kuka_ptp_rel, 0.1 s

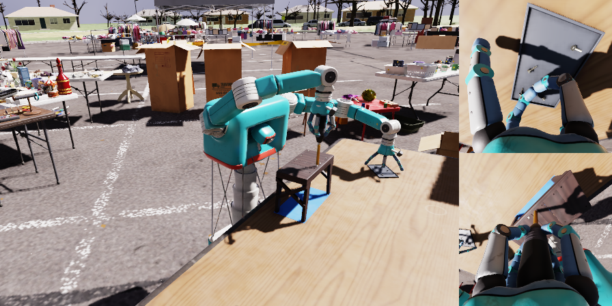R joints 123 42 -86 76 -59 97 50, 481 -97 326, 1 -1 -100, -98 -17 -1, 28, tips 0 -20 122, 20 0 123, 0 21 122, -20 0 122. L joints 64 64 -62 69 -94 83 -55, 549 451 18, 0 0 -100, 30 -95 0, 0, tips 0 6 110, 84 0 117, 0 -5 110, -84 0 117. Torso joints 340. Base. Camera 1070 -1144 722, -67 64 -38, 70 71 -2

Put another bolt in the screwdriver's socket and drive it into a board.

R: PTP_REL {A1 -0.06, A2 0.16, A3 -0.02, A4 0.37, A5 -0.02, A6 -0.14, A7 0.15}
R: GRIP(12.5)
R: SET_middle({middle_x 0.0, middle_y 0.0, middle_z 1.0})
